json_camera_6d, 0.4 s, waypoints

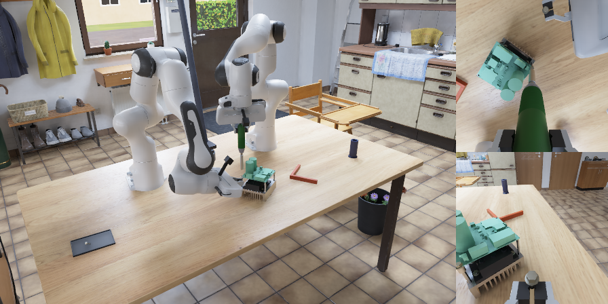R 46 119 1439, 90 1 44, 40 37 -84, 4. L 55 -91 1488, 3 91 41, -99 9 -14, 30. Camera 845, -3 -91 -41
{"right": {"position": [0.046, 0.119, 1.439], "rotation": [0.172, -0.930, -0.325, 0.405, 0.367, -0.837], "gripper": 0.004}, "left": {"position": [0.055, -0.091, 1.488], "rotation": [0.162, 0.402, -0.901, -0.986, 0.093, -0.136], "gripper": 0.030}}

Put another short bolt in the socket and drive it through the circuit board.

{"right": {"position": [0.046, 0.118, 1.439], "rotation": [0.172, -0.930, -0.324, 0.405, 0.367, -0.837], "gripper": 0.004}, "left": {"position": [0.051, -0.120, 1.398], "rotation": [0.161, 0.402, -0.901, -0.986, 0.093, -0.135], "gripper": 0.000}}
